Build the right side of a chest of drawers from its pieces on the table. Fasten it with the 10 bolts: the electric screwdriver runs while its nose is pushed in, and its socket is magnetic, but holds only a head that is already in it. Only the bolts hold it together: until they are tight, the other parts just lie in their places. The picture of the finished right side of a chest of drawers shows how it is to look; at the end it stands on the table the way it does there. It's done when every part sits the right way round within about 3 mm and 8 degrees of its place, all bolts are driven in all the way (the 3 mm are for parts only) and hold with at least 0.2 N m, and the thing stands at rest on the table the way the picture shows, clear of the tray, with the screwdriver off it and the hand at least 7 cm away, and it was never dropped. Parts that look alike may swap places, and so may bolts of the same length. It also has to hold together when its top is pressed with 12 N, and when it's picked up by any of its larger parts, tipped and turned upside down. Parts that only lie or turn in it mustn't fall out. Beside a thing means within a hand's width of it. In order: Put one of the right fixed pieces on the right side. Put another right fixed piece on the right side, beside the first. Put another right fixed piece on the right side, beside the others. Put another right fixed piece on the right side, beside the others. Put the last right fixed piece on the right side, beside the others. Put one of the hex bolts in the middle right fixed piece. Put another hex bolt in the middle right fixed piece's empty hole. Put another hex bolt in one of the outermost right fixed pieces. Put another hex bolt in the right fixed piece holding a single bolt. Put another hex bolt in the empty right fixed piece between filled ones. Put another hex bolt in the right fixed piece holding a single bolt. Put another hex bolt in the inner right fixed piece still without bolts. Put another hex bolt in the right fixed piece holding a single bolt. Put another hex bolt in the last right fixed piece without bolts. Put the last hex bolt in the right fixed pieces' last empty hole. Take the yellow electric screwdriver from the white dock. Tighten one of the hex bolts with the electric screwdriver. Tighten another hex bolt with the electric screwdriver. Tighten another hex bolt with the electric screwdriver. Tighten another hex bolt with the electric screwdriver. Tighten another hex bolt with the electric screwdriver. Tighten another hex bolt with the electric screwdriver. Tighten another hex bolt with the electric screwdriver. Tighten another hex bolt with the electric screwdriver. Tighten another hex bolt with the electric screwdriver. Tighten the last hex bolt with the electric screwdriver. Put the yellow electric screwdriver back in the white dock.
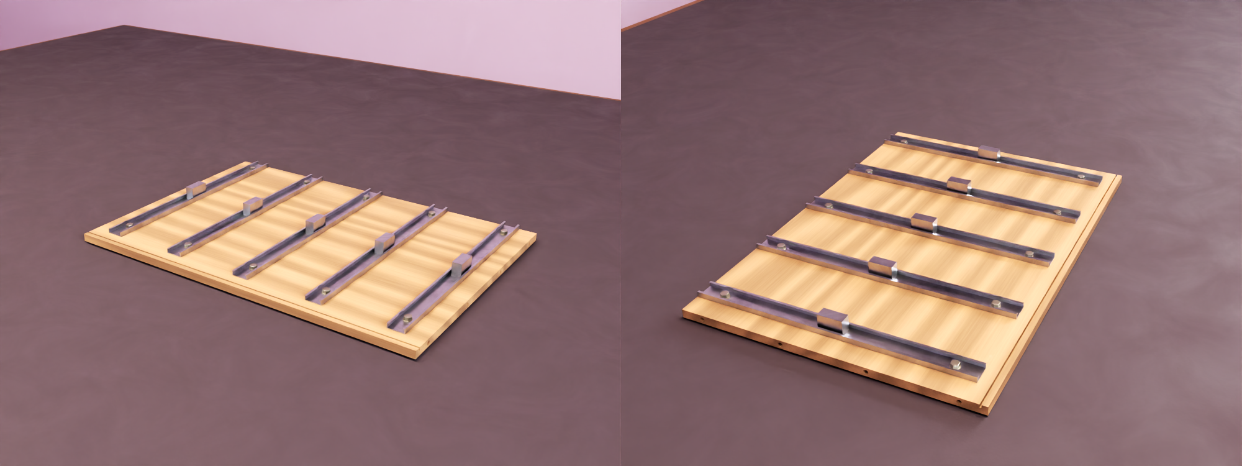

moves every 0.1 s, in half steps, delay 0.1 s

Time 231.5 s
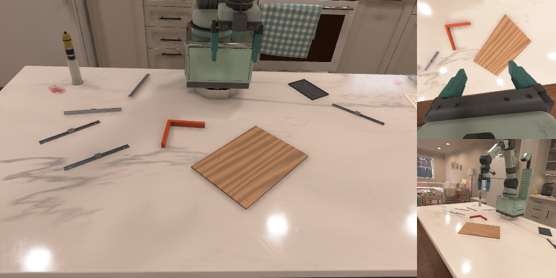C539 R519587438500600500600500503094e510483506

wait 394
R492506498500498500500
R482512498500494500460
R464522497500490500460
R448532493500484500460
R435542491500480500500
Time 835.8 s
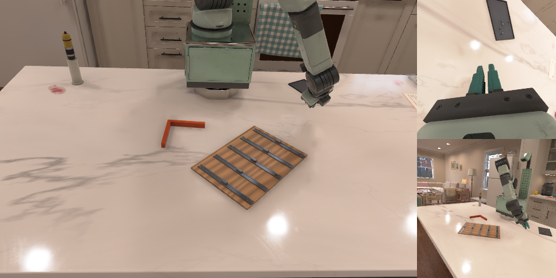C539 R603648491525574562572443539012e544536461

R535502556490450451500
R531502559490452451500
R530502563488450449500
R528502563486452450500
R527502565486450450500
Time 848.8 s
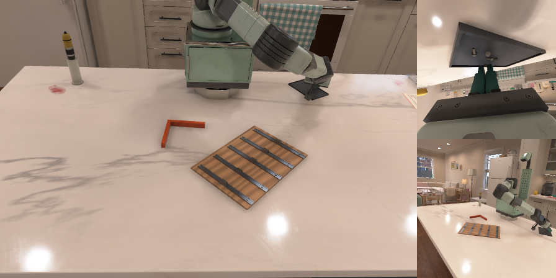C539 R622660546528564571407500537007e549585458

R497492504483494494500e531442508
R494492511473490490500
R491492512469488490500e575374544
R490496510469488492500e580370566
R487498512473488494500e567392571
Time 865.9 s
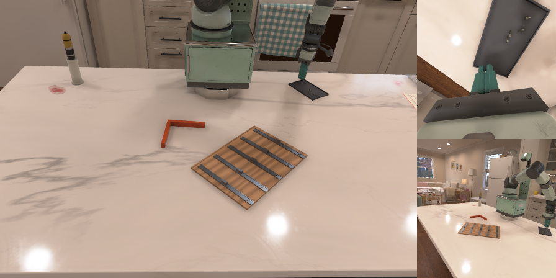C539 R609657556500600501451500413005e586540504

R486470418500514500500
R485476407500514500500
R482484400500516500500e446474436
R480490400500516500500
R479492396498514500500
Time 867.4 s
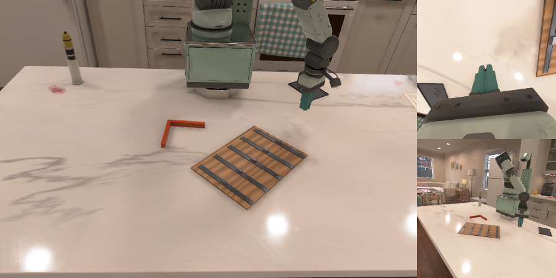C539 R589648477500600500425500434004e539526463

R463506404500506500500
R465506403500506500500
R461510400
R458510397498504500500
R456506399
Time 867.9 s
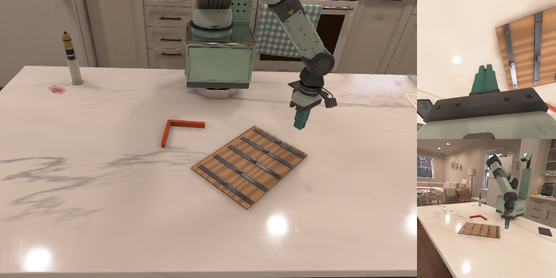C539 R579650451500600501422500437004e523532455

R456506405
R460510416500502500500
R465514432
R475518452
R486520469
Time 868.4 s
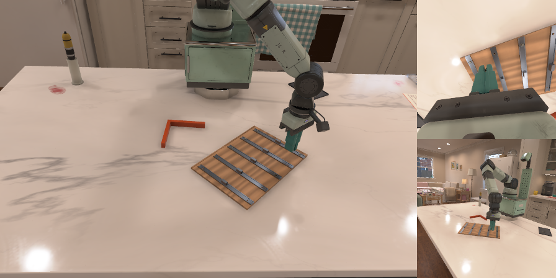C539 R567653427500600500421501439004e511540451

R495516487
R499508496
hold
hold
hold
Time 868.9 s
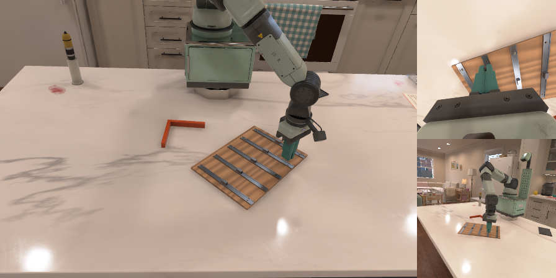C539 R565656422500600500421500439004e510543450

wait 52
R500502498
R502504498
R503506496
R503506496
R501508496
R501508494
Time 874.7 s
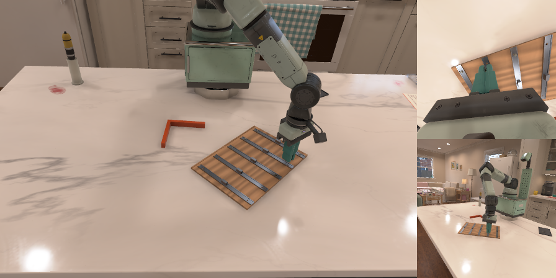C539 R566657422500600500421500439004e511544449

R501508494
R503508495e499514496
R503508496
R500506498
R500504500
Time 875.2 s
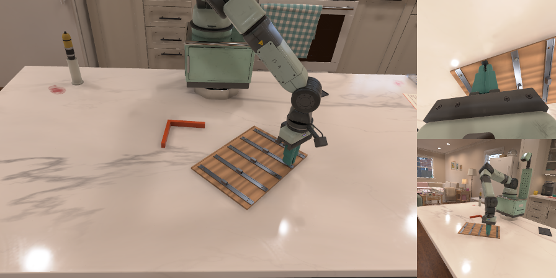C539 R566659420500600500421500439004e511547449

R502504500
R502504498
hold
R500502500
R500504502
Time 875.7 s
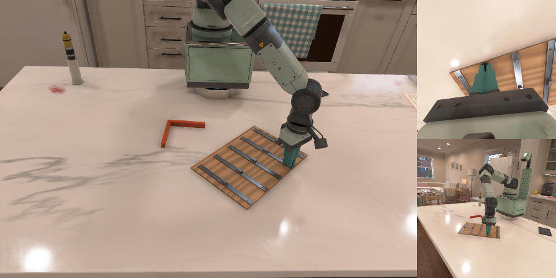C539 R567660420500600500421500439004e511548448

hold
R500500500
hold
hold
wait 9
R500502498
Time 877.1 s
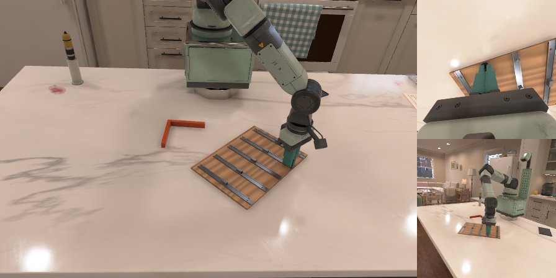C539 R567660420500600500421500439004e511548448

hold
hold
R500500500
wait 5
R500500500500504500500
R500502500500510500500
R500502500500530500500
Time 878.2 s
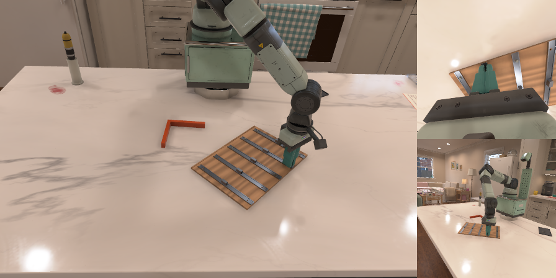C539 R567661420500600500420500440004e511548448

R502502502500560500500
R502502502500584500500
R502504502500598500500
R502504502500606500500
R502502502502608500500
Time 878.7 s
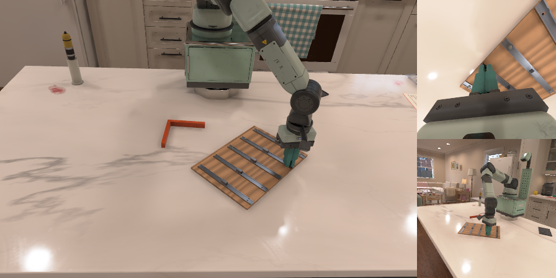C539 R567661420501600500400501495004e516545450

R502502502502606500500
R502502502500608500500
R502504502500606500500
R502504502502606500500
R502504502502608500500
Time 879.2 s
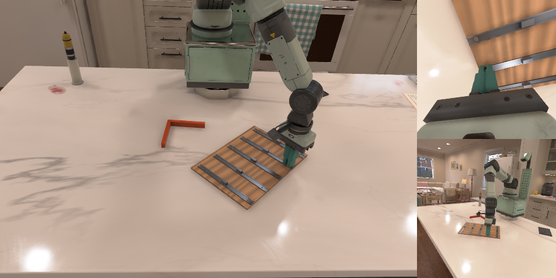C539 R567661420501600499443501582004e524540453

R502504502500606500500
R502504502500608500500
R502502500500606500500
R502502500500608500500e528496512
R502502500500606500500
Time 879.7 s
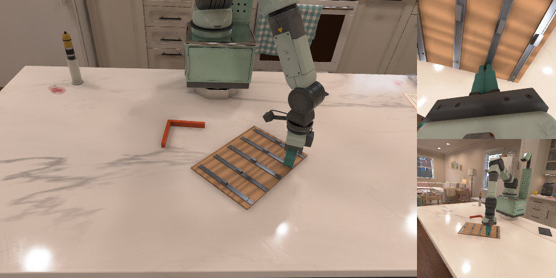C539 R567661420500600499540500592004e534536456

R502502500500606498500
R502502500500606498500
R502502500500606500500
R502502500500608500500
R502502502500608500500
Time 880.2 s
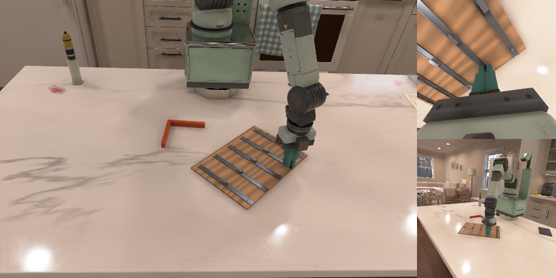C539 R567661420500600500599500516004e542535460

R502502502500606500500
R502502502500606500500
R500502502500606500500
R500502502500606500500
R502502502500604500500
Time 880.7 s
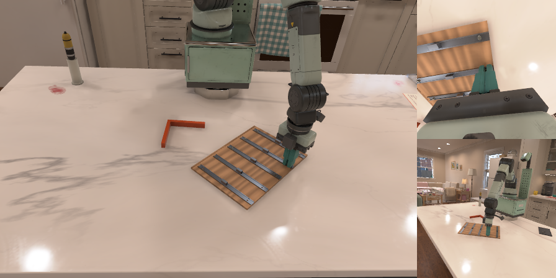C539 R567661420500600499565499424004e552535465

R502502502500606500500
R502502502500606500500
R502502502500606498500
R500504502500606498500
R500504502502606500500
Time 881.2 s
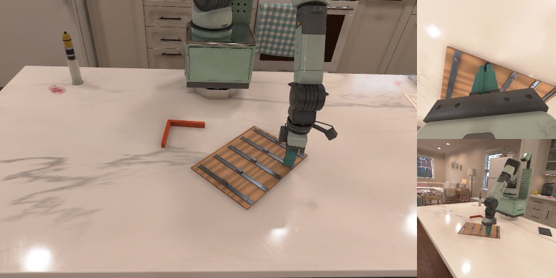C539 R567661420500600499471499404004e560538471

R502502502502608500500
R502502500500606500500
R502502500500606500500
R500502500502588500500
R500502500500546500500
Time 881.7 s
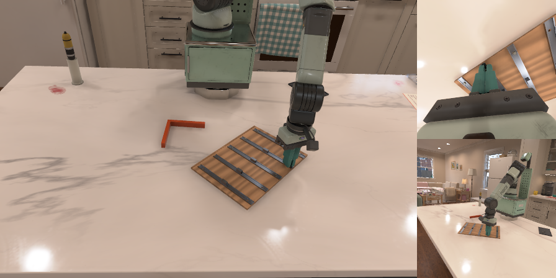C539 R567661420500600499404500473004e568542476

hold
R500502500500500500500
hold
hold
hold
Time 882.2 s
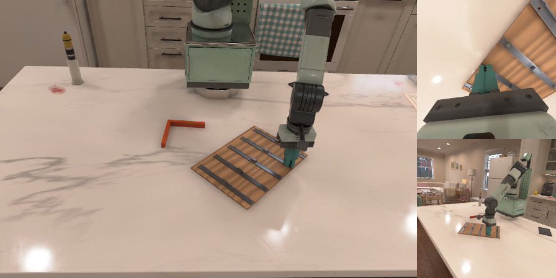C539 R567661420500600500400500493004e570543477

hold
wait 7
R500500500
R502498502
R500496500
R500494500
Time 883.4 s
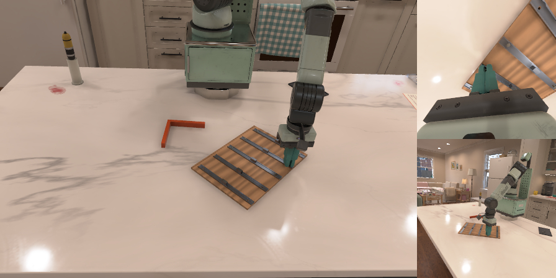C539 R567661420500600500400500493004e570543477

hold
hold
hold
hold
hold
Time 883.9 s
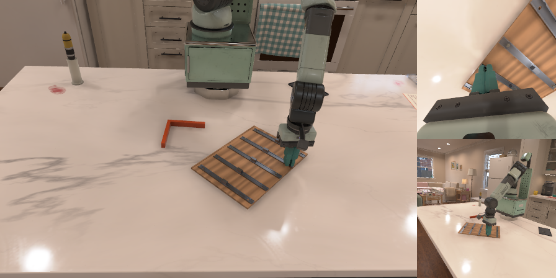C539 R567660420500600500400500493004e570543477

hold
hold
hold
hold
hold
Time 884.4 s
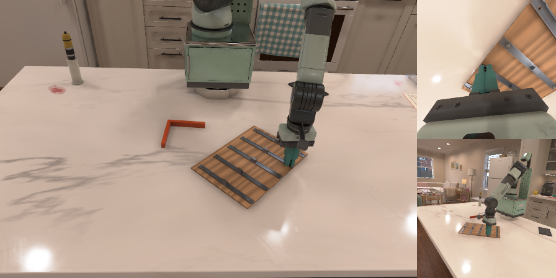C539 R567660420500600500400500493004e570543477

hold
hold
R500498500500500500508
R500500500
hold
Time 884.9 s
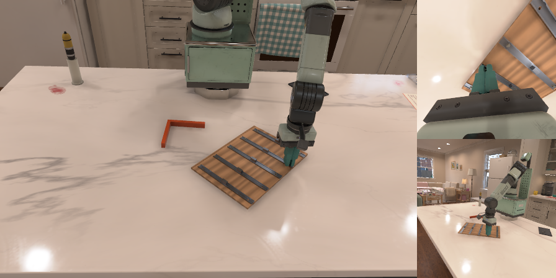C539 R567660420500600500400500493005e570543477

R500502498
R500502500500500500514
R500500500500500500507
R500500500500500500497
R500500500
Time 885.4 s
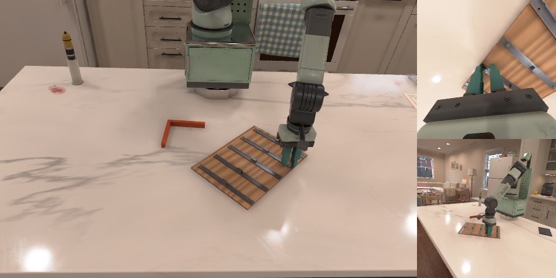C539 R567660420500600500400500493015e570543477

hold
hold
R500500500500500500497
hold
hold
hold
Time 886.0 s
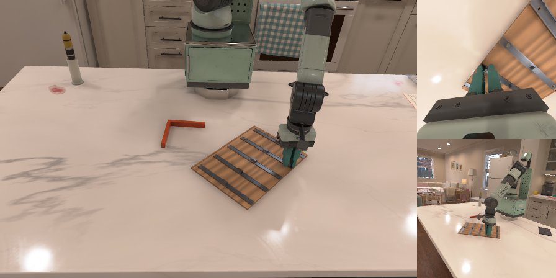C539 R567660420500600500400500493013e570543477

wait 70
Re511510508
Re523520517
Re530528523
Re530530525
R500498500
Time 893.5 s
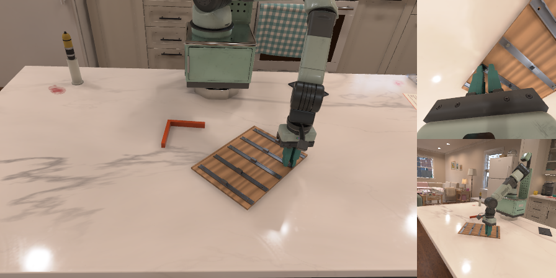C539 R567660420500600500400500493013e574547480

R500492502
R500482508500494500500
R505476515500484500500
R510472531500470500500e509468526
R515472546500458500500
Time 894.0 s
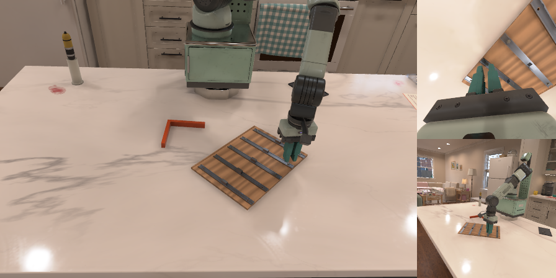C539 R567656423500600500401500485013e576545483

R518474561498444500500
R518480569498434500500e491434533
R521484574496430497500
R524486572496430497500
R526488573494430499500
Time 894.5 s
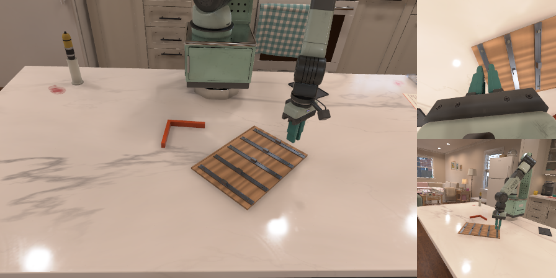C539 R573651440502600498425500434013e576530492

R526488573492430498500
R526488573492430498500
R528490571492432498500
R529496569490432498500
R527500567486430497500
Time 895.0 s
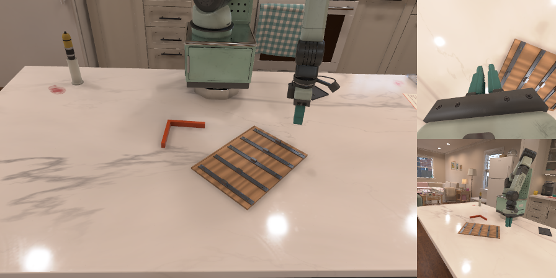C539 R580648460507599492481494402013e571517498

R527500567486432497500
R530498572484432499500
R532500572482432498500
R532500570480434498500
R531500566478436499500
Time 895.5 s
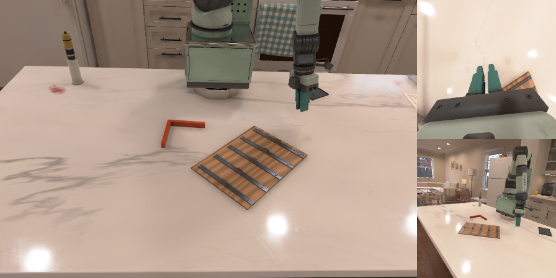C539 R588648478516597484544478413013e559511489

R531502566476436499500
R531502568473436501500
R529500565471438502500
R531500570469438504500
R532504574466440505500
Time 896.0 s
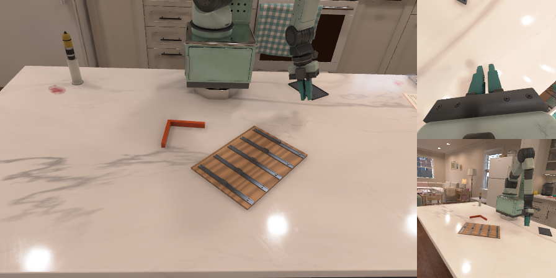C539 R597648496528592472584463461013e567514497

R534506572464442505500
R534506572462442506500
R532506574458444506500
R532506574456446507500
R533512576453448509500
